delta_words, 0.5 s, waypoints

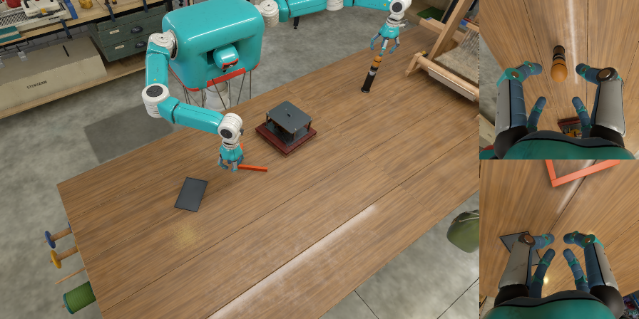R -28 958 719, 0 100 -1, 36 -1 -93, 24, tips 0 -19 123, 18 0 123, 0 19 123, -19 0 123. L 683 840 1326, 0 100 0, 93 0 -37, 69, tips 0 41 123, 42 0 123, 0 -41 123, -41 0 123. Base. Camera 1845, 0 79 62, 100 0 0

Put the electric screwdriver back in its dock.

done
